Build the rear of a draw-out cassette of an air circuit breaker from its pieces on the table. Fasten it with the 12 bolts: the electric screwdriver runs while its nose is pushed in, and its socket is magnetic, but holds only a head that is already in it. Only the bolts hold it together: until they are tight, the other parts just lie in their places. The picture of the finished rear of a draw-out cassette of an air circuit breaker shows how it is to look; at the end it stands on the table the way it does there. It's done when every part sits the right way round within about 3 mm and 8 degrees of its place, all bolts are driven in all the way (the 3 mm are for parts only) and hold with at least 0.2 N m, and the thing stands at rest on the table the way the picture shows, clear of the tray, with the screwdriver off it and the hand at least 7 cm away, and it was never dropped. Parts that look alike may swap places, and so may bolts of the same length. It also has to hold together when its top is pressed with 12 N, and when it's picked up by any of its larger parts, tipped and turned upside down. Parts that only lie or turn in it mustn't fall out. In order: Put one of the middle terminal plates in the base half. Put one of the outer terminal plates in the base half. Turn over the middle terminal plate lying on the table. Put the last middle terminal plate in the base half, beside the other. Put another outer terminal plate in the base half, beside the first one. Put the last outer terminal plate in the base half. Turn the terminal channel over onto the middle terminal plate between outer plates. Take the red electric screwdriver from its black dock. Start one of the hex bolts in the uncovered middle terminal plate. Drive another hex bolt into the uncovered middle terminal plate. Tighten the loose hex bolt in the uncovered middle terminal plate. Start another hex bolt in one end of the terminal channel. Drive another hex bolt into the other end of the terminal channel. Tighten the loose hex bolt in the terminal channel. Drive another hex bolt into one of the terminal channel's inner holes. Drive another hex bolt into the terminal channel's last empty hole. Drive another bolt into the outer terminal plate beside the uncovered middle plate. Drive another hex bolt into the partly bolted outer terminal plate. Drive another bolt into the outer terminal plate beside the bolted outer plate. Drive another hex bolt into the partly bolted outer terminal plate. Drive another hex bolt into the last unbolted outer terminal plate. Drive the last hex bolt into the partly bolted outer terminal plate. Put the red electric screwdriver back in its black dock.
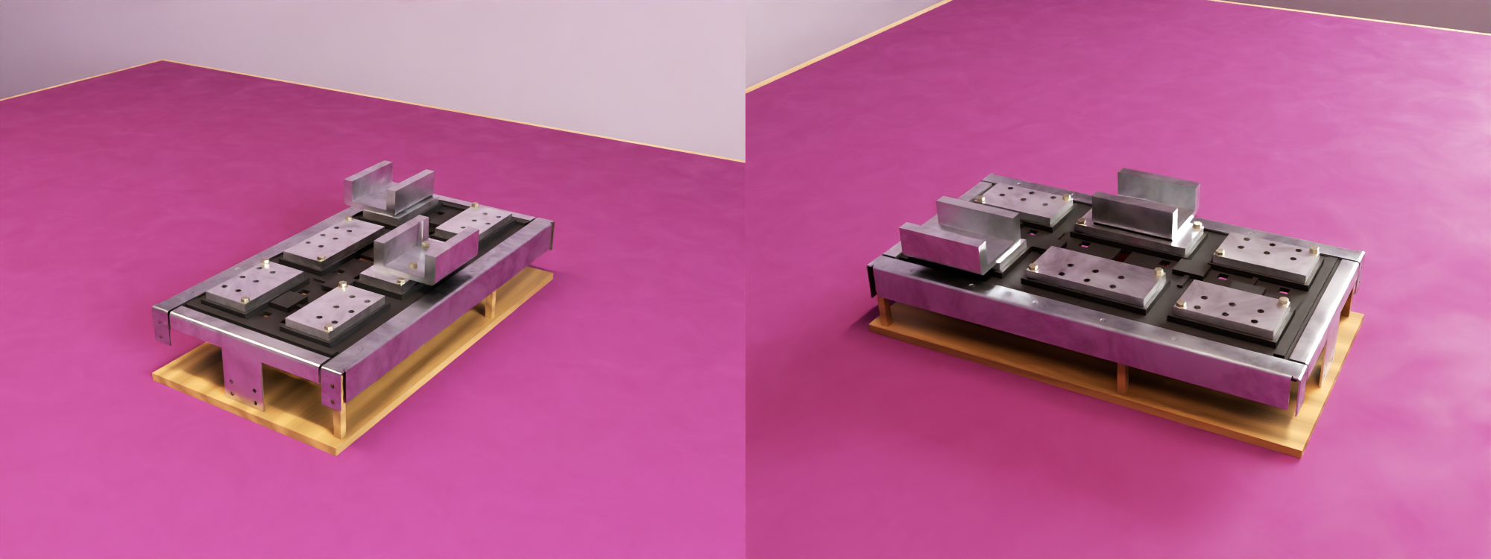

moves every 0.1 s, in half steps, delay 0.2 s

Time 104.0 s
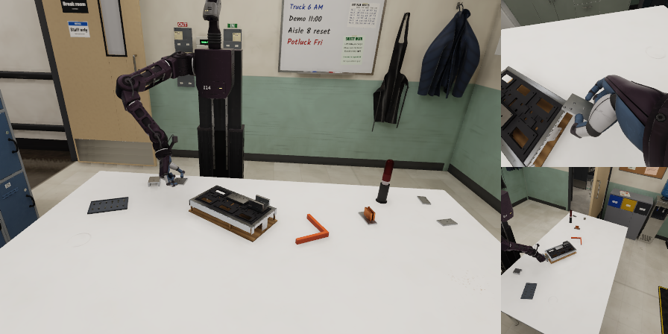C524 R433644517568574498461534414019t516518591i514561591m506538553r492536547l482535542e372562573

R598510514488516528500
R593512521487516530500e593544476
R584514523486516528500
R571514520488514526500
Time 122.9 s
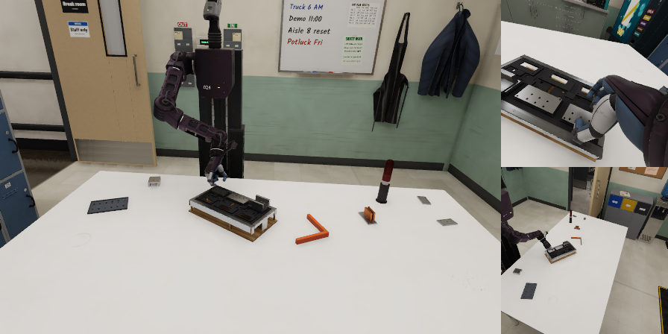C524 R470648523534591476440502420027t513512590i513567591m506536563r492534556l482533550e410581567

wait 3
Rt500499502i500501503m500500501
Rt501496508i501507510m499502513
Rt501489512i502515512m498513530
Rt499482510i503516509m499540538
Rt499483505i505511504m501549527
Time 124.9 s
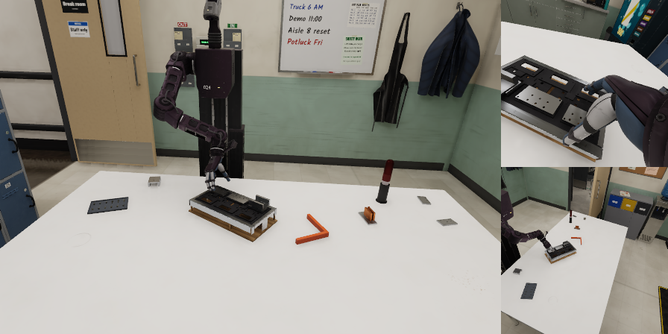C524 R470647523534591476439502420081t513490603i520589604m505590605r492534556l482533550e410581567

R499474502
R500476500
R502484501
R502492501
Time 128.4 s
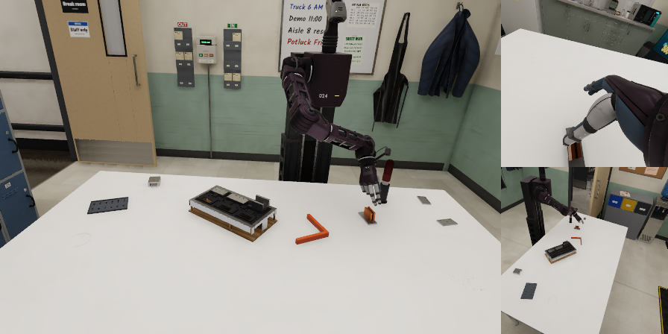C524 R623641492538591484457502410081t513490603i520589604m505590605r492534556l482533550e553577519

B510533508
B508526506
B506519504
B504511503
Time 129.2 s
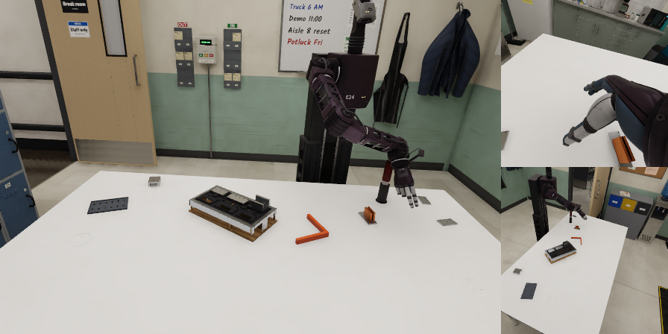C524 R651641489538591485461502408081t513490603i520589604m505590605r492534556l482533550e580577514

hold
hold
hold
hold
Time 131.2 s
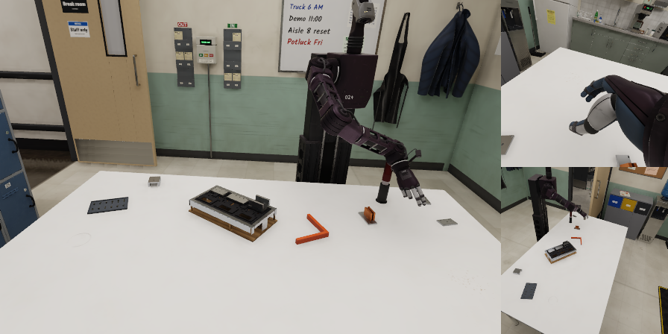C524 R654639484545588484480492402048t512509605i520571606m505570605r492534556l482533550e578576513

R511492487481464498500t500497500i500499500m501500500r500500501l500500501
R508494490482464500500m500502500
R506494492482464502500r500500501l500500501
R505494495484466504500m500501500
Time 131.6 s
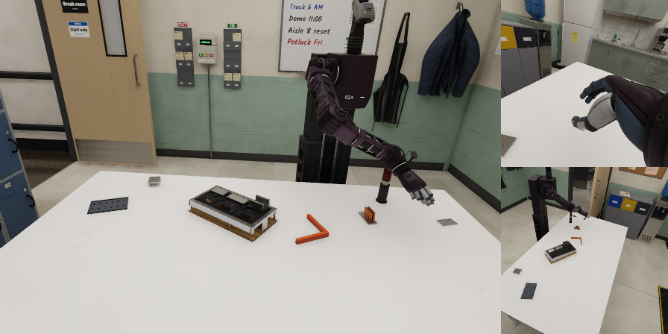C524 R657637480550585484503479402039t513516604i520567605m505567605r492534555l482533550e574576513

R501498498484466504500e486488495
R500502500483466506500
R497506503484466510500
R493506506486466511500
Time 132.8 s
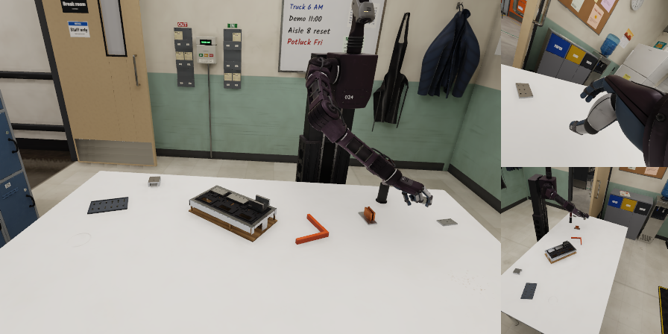C524 R652642481541591492571463441046t512510604i520568605m505569605r492534555l482533550e565572512

R468524514490468519500
R460524514491468521500
R452522513491468523500
R447522509493470524500
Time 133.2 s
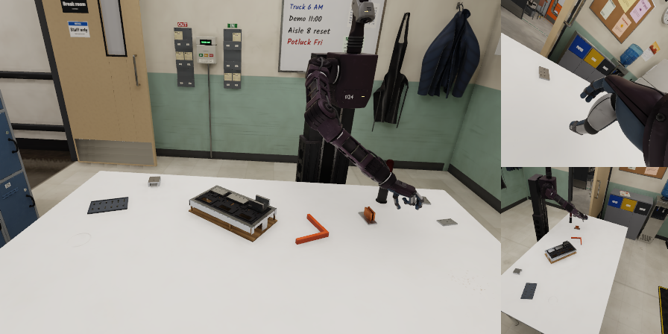C524 R645647484530595493587469461046t512510604i520568605m505569605r492534555l482533550e562571512

R444526507493470524500
R448526506493472524500
R448526508493474524500
R459522508495476522500
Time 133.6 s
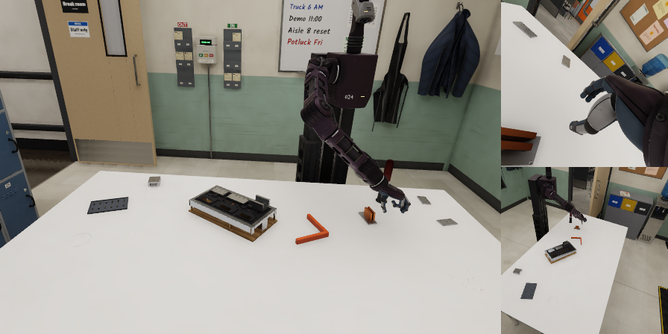C524 R634652485516598493597483483046t512510604i520568605m505569605r492534555l482533550e559569512

R468518505496480517500e496502501
R478512503496486511500
R484510504498492509500
R493504504
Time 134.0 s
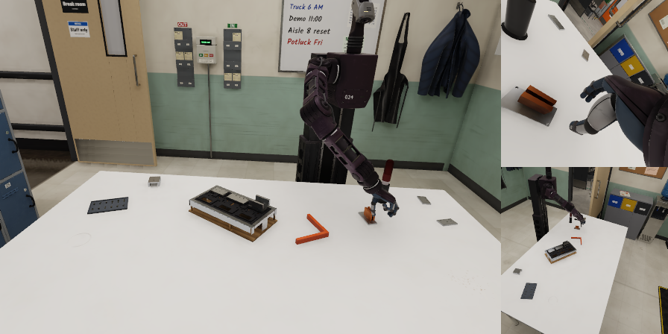C524 R625656486504599490600496499046t512510604i520568605m505569605r492534555l482533550e558568511

R499500502500498502500
hold
hold
hold
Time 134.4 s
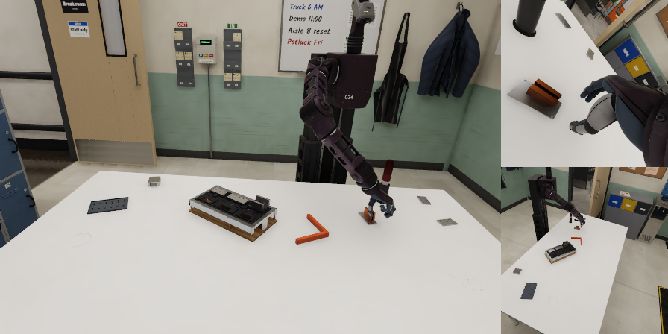C524 R623657486501599490600499502046t512510604i520568605m505569605r492534555l482533550e558568511

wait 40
Rt500502500
R501500506501500496500t500501500i500499500m500499500
R501498512502500491500
R498498519503500485500
R496498526506500480500
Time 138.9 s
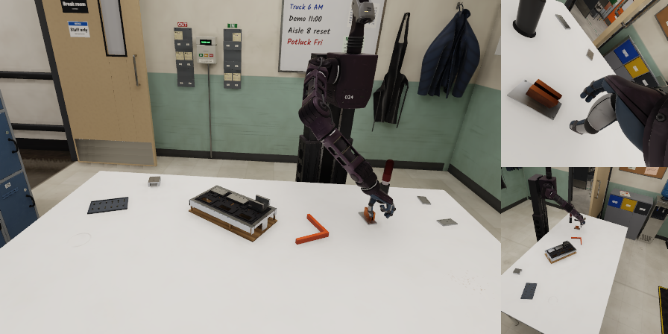C524 R623657487503600491600497501045t513511604i520568605m505568605r492534555l482533550e557569512

R493498532506502474500
R490498537503502469500
R491500547491504469500
R490500554479506474500
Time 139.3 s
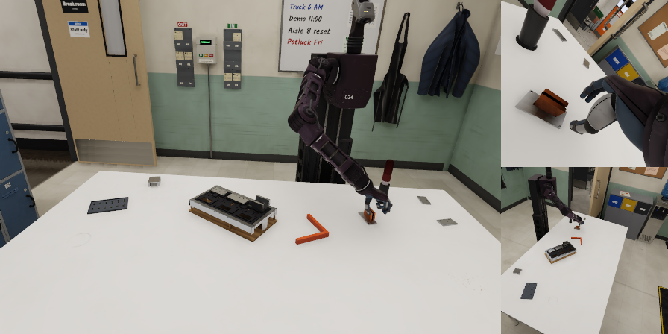C524 R623657492518598494598482501044t513511604i520568605m505568605r492534555l482533550e549576518

R496500550470508487500
R498500544464506496500
R503498538460506503500
R504498534460504505500
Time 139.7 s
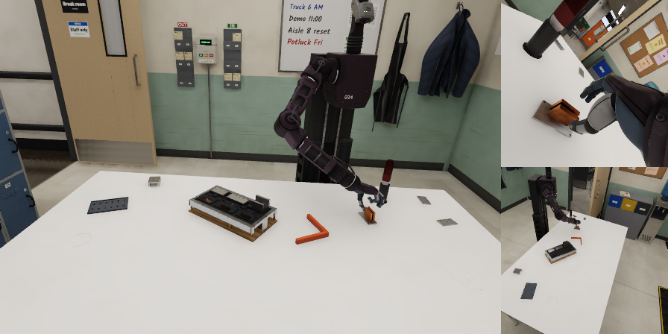C524 R621657501531592478595468501044t513511604i520568605m505568605r492534555l482533550e537585529

R503498530461504507500
R501502529461502509500
R500502525462502511500
R500502525462500513500
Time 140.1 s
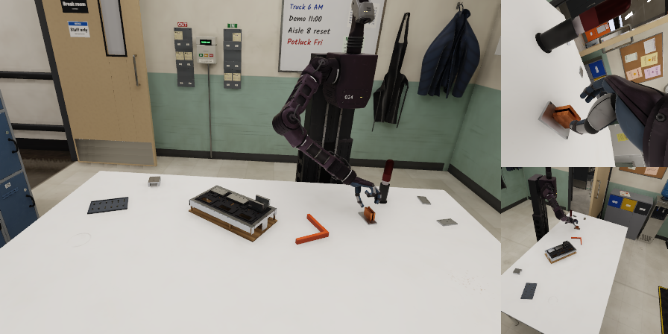C524 R621656507527584453596473506044t513511604i520568605m505568605r492534555l482533550e535582528

R499502523462500513500
R501502520462500513500e515520505
R500504518466502512500
R500504516471500509500
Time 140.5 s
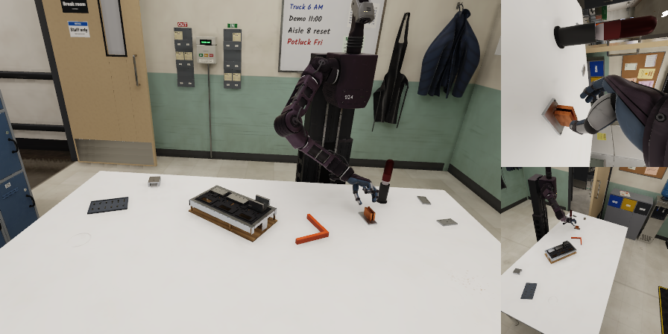C524 R620656511520570432598483512044t513511604i520568605m505568605r492534555l482533550e537584528

R500508508479500507500
R500516500485500506500
R503520493
R503522493
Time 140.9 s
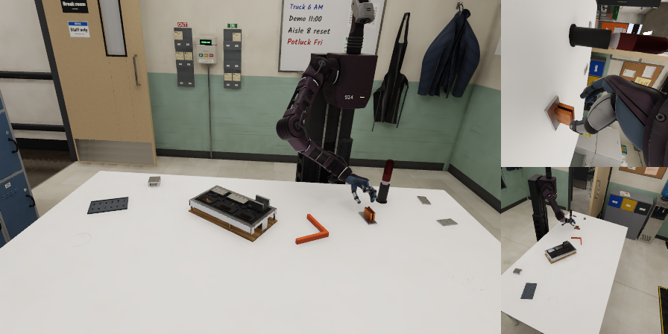C524 R620657513516558420599492514044t513511604i520568605m505568605r492534555l482533550e540589530

R503514495
hold
hold
hold
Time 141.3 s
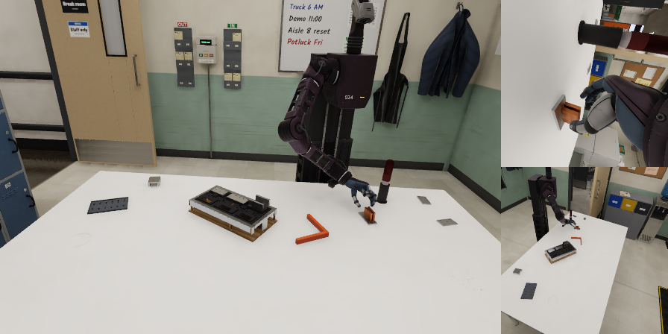C524 R620661512516556419599493514044t513511604i520568605m505568605r492534555l482533550e542591531

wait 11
R503502497
R504504493
R505508486
R506510484
R506510482
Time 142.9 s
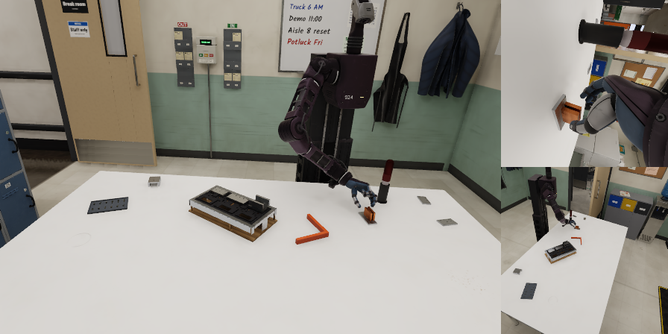C524 R620661511516556419599493514044t513511604i520568605m505568605r492534555l482533550e542591531

R506510482e513500495
R505510485
R504510491
hold
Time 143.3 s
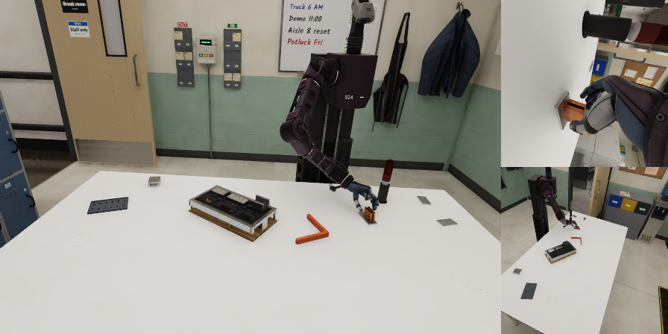C524 R621663507516556419599493514044t513511604i520568605m505568605r492534555l482533550e544592531

R502502500
hold
hold
hold
Rt500504500i500496500m500497500
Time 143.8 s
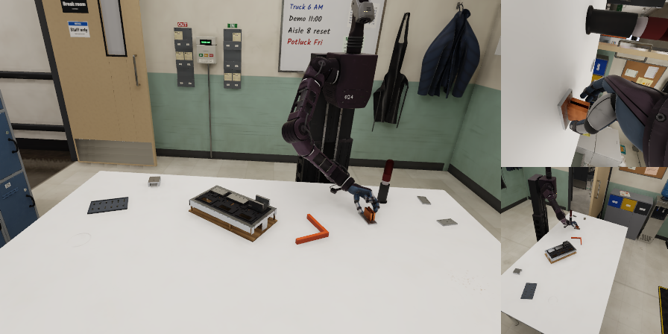C524 R622665506516556419599493514044t513511604i520568605m505568605r492534555l482533550e545592530

Rt500512500i500488500m500488500
Rt500512500i500488500
Rt500511500i500488500m500488500
Rt500503500i500495500m500495500
Rt500498500i500496500m500495500
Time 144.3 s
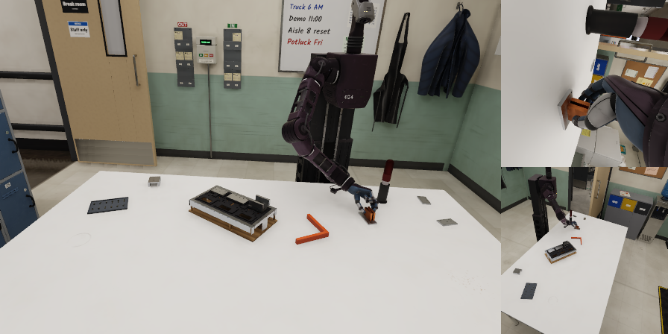C524 R622665506516556419599493514023t513521605i520556605m505557605r492534555l482533550e545592530

Rt501509497i499496498m500497498
Rt502521493i498490496m499492496r500500498l500500498
Rt503529488i498487494m499489494l501500498
Ri498486495m499488494r500500497l501500498
R502498501t503528488i498485494m499487494l501500498
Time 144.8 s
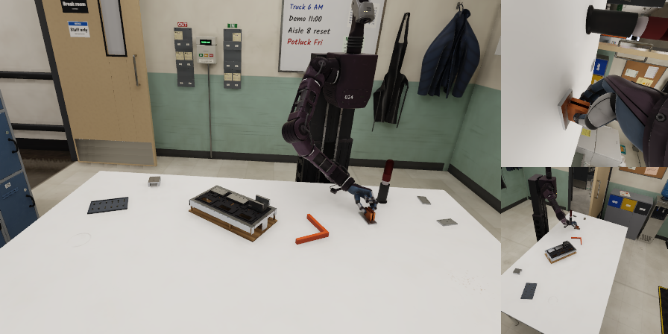C524 R622665506516556419599493514015t513525604i519552605m505552604r492534554l482533549e545592530

Rt503527489i498485495r500500498l500500498
Rt503525490i498486495m500488495r500500498l500500498
Rt503524491i498487496m501490496r500500498l500500498
Rt502522492i498489496m501491496r500500498
Rt502519493i499490496m500492496r500500498l500501498
Rt501517494i499491497m499493497r500501498
Rt501516495i499492497
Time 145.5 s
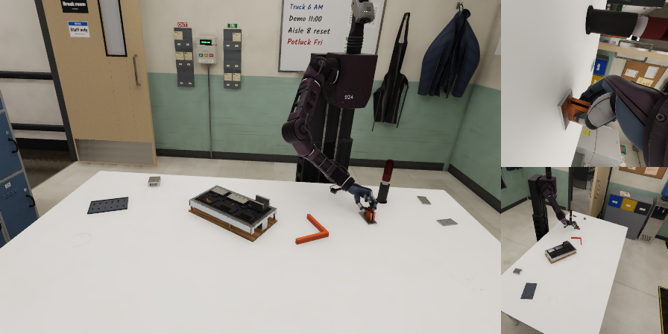C524 R622665506516556419599493514014t513525604i519552605m506552605r492534550l483533545e545592530

Rm499494497r500501499l500501499
Rm500493497r500501499
R502494501t501518494i499491497
R500488502t501519494
R500478502t501520493i499490497m499492497r500501499
R500470502
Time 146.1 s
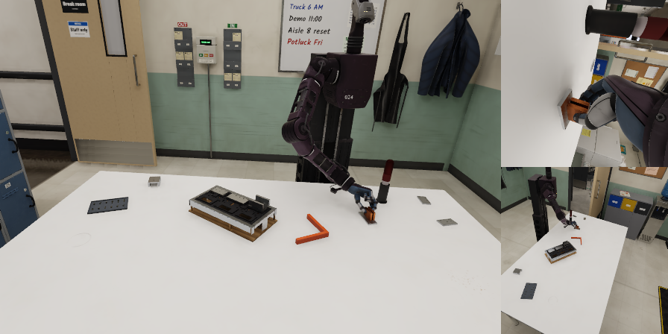C524 R622664506516556419599493514015t513524604i520552605m506552605r492535548l482535543e545592530

R502468501t501518494
R500470502i498491497
R502466500498500499500t500517495m500492497e491482488
R502462500t500516495m500493497
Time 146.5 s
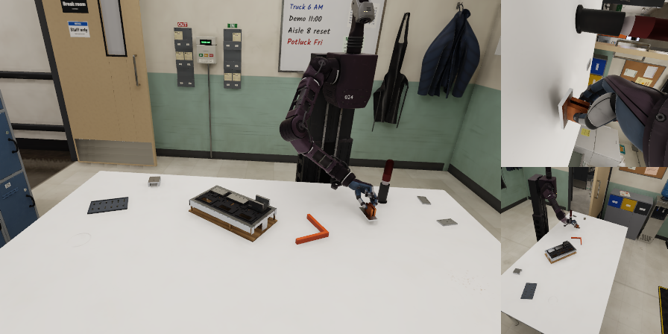C524 R621659506516556419599493514015t513525604i521552605m505552605r492536547l482535543e543589529

R502454501
R502444501t500515495i499492497m499494497
R503430503
R503420505e483454479
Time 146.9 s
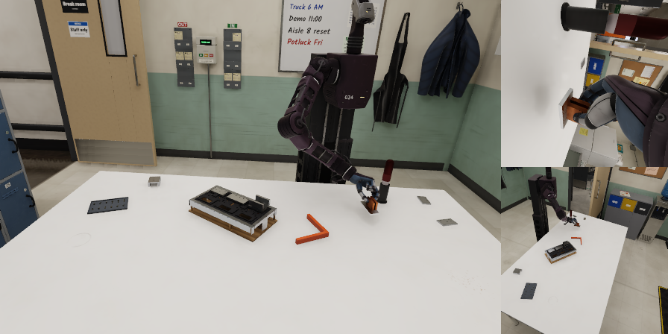C524 R622651506516556418599492514015t513524604i520552605m506552605r492536547l482535543e541585527

R505410503t500516495m499493497
R508402500t500517494i498491497
R506404499
R501408498m500492497e485442481
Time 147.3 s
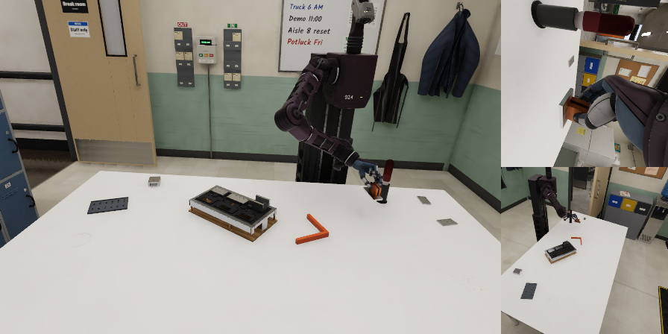C524 R622634506516556418599492514015t513525604i520552605m505552605r492536547l482535543e537577523

R500418500t500518494
R502430501m500492496
R502444501t499518494
R502450500t499517494
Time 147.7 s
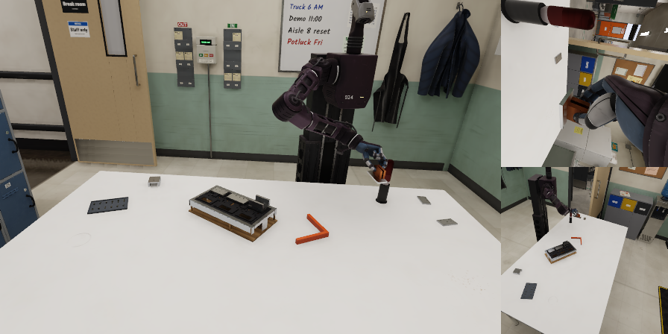C524 R622617506516556418599492514015t513525604i520552605m505552605r492536547l482535543e534566520

R500462502m500493497
R500472502
R500484502
R500492502
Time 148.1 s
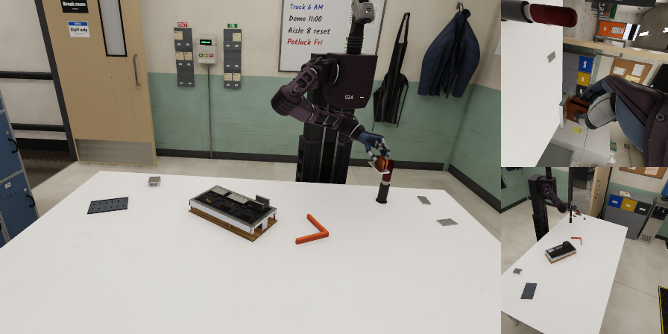C524 R622608506516556418599492514015t513525604i520552605m506552605r492536547l482535543e532560519

hold
hold
hold
hold
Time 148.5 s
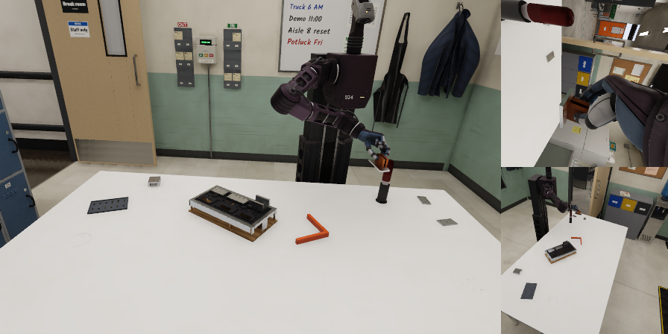C524 R622607506516556418599492514015t513525604i520552605m506552605r492536547l482535543e532559519

B499498504
B497495515
B495489529
B492484543
B490479556
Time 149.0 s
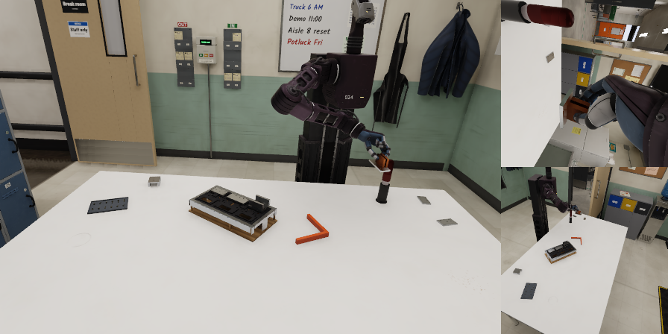C524 R623607506518556419598492516015t513525604i520552605m506552605r492536547l482535543e532559518

B488475565
B488472571
B487472574
B487472575
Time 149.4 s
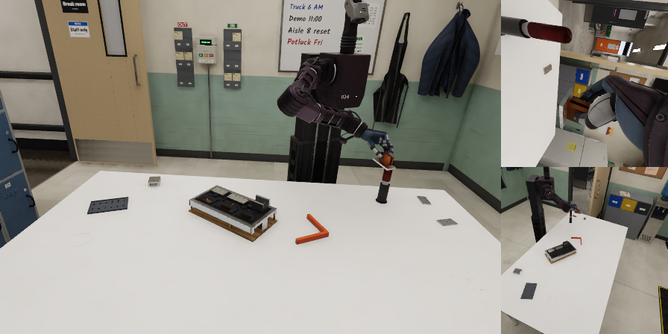C524 R629607512530555422595492531015t513525604i520552605m506552605r492536547l482535543e538559509

R503498503 B488473572
Re505492497 B489475566
B490479556
B492483545
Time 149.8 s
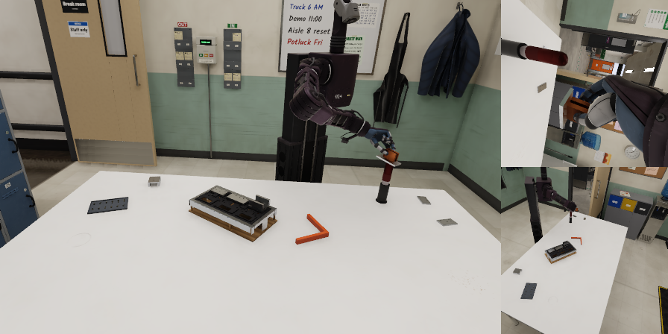C524 R636607521546555431586492550015t513525604i520552605m506552605r492536547l482535543e548559499

B494488531
B497494517
hold
hold
